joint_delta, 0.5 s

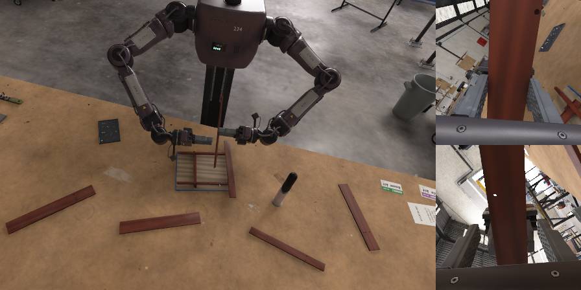R joints 60 48 -99 84 10 54 1, 495 -33 166, -1 100 0, -50 0 -87, 68. L joints 61 52 -101 96 9 46 -1, 456 10 189, 0 -100 0, -50 0 -87, 47. Torso joints 727. Base. Camera 1231 -79 1038, -63 7 -77, -4 99 12

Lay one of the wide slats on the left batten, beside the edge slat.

R501468490492516480508500 L497499499498502501498494 T502 B500500500
